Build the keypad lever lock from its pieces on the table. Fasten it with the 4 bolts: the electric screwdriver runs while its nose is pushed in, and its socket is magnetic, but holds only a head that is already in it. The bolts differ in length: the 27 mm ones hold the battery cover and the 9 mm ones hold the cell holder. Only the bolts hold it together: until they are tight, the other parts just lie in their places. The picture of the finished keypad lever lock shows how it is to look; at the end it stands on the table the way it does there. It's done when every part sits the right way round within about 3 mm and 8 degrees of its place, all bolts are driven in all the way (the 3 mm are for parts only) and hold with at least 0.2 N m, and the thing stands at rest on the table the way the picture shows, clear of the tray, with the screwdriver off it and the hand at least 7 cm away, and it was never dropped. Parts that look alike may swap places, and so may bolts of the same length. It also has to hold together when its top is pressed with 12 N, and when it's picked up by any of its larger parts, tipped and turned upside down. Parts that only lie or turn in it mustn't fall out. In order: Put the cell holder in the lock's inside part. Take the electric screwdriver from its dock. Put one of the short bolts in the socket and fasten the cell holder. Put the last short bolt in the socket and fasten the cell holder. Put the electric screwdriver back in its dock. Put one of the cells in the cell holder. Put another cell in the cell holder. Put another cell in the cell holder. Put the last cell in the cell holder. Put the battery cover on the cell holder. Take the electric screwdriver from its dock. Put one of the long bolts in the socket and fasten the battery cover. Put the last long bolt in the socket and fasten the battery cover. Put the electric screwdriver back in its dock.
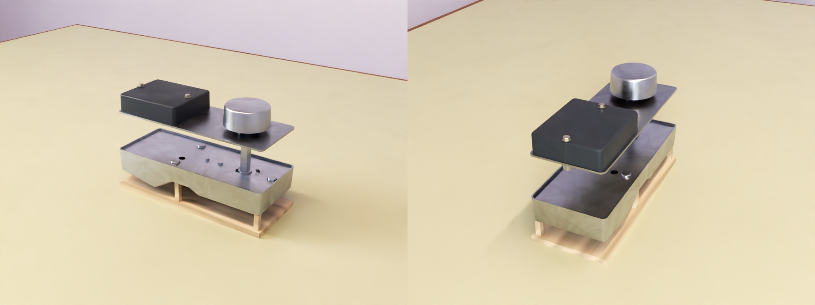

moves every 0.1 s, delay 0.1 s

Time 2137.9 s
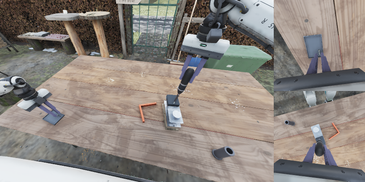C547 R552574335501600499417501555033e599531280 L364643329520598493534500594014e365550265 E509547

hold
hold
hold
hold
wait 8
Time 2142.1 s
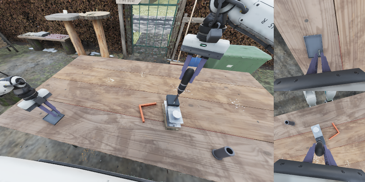C547 R552574335501600499417501555033e599531280 L364643329520598493534500594014e365550265 E509547

hold
hold
hold
hold
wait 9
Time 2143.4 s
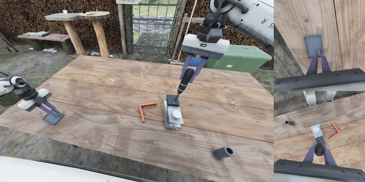C547 R552574335501600499417501555033e599531280 L364643329520598493534500594014e365550265 E509547

hold
hold
hold
hold
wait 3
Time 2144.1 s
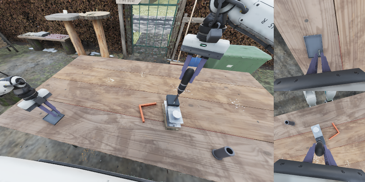C547 R552574335501600499417501555033e599531280 L364643329520598493534500594014e365550265 E509547

hold
hold
hold
hold
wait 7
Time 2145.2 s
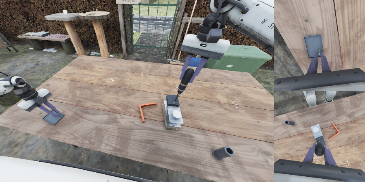C547 R552574335501600499417501555033e599531280 L364643329520598493534500594014e365550265 E509547

hold
hold
hold
hold
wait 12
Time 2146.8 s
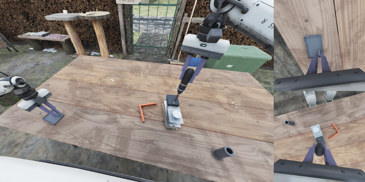C547 R552574335501600499417501555033e599531280 L364643329520598493534500594014e365550265 E509547

hold
hold
hold
hold
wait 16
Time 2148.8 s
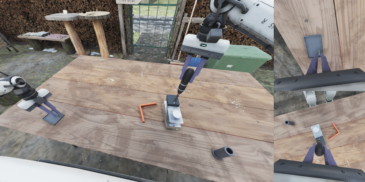C547 R552574335501600499417501555033e599531280 L364643329520598493534500594014e365550265 E509547

hold
hold
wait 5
R500500500e501496498
R500502500
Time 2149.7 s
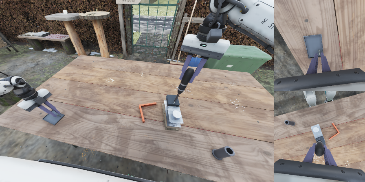C547 R552575335501600499417501555033e600530280 L365643329520598493534500594014e365551264 E509547

R500503499e502495498
R500504499
R501503499e503495497
R501503500
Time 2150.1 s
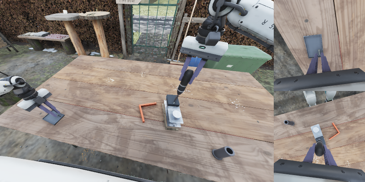C547 R552577335501600499417501555033e601529279 L364643329520598493534500594014e365550265 E509547

Re500494498
hold
hold
R500499500
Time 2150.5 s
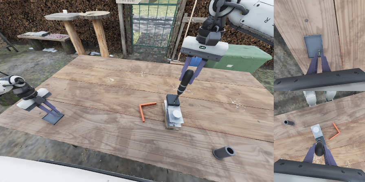C547 R553574331501600499417501555033e601525274 L365640325520598493534500594014e365548261 E509547

hold
hold
hold
hold
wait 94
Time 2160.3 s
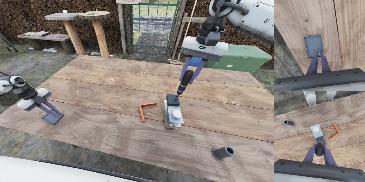C547 R552576335501600499417501555033e601527278 L364642329520598493534500594014e364550264 E509547

hold
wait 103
R499499500
hold
R500500499
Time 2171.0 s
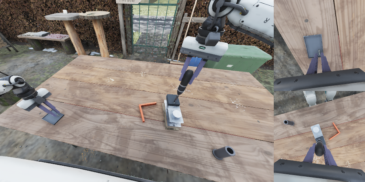C547 R552576335501600499417501555033e600527278 L364642329520598493534500594014e364550264 E509547

R501501499
R501501500
R500501500
R500501500
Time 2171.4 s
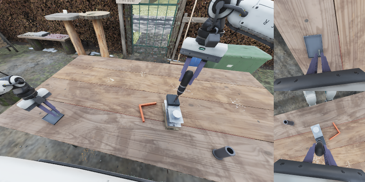C547 R552577335501600499417501555033e601527278 L364642329520598493534500594014e364550264 E509547

R500499500
hold
hold
hold
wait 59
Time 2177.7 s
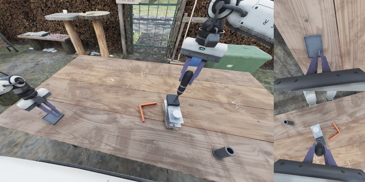C547 R552577335501600499417501555033e601527278 L365642329520598493534500594014e364550264 E509547

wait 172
R500498500
hold
hold
R499498500
R499499500
R500501500
R500502499
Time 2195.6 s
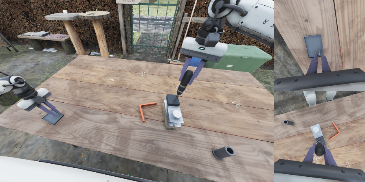C547 R552577335501600499417501555033e601527278 L364642329520598493534500594014e364550264 E509547

R500499500
hold
hold
hold
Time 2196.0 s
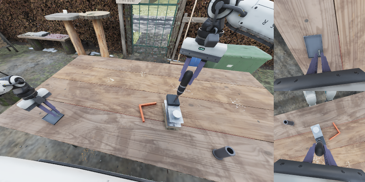C547 R553576331501600499417501555033e601526274 L365640325520598493534500594014e365549261 E509547

hold
hold
hold
hold
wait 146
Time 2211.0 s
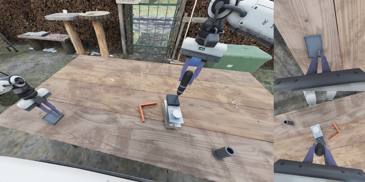C547 R552577335501600499417501555033e601527278 L364642329520598493534500594014e364550264 E509547

hold
hold
hold
hold
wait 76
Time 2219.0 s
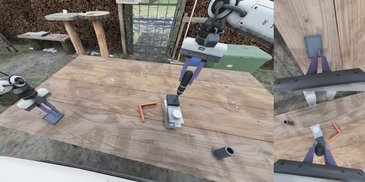C547 R552577335501600499417501555033e601527278 L364642329520598493534500594014e364550264 E509547

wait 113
R500502499
R500504499
R500506500
hold
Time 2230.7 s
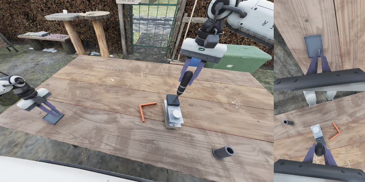C547 R552578335501600499417501555033e601527278 L365642329520598493534500594014e364550265 E509547

hold
R500505500
hold
hold
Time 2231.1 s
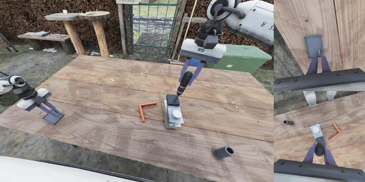C547 R552578335501600499417501555033e601528278 L365642329520598493534500594014e365550265 E509547

R500505501
hold
R500505500
hold
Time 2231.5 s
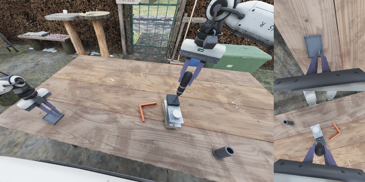C547 R552578335501600499417502555033e601528279 L365642329520598493534500594014e365550265 E509547

hold
R501505500
hold
R500506501
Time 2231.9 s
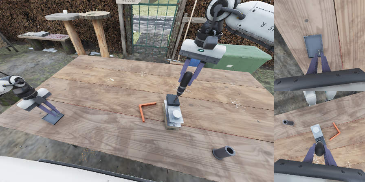C547 R552578335501600499417501555033e601528278 L365642329520598493534500594014e365550265 E509547

hold
R500505500
hold
hold
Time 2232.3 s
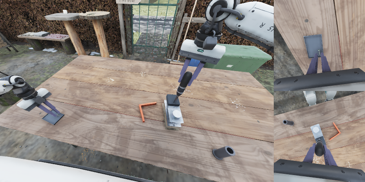C547 R552579335501600499417501555033e601528278 L365642329520598493534500594014e365550265 E509547

hold
R500506500
hold
hold
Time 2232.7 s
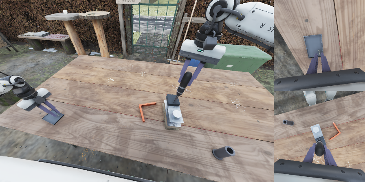C547 R552579335501600499417501555033e601528278 L365642329520598493534500594014e365550265 E509547

hold
hold
hold
hold
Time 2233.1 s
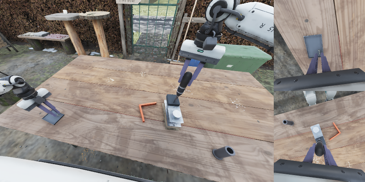C547 R552579335501600499417501555033e601528278 L365642329520598493534500594014e365550265 E509547

R500506500
hold
hold
hold
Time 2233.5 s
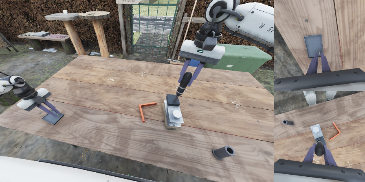C547 R552579335501600499417501555033e601528279 L365642329520598493534500594014e365550265 E509547

hold
hold
R500506500
hold
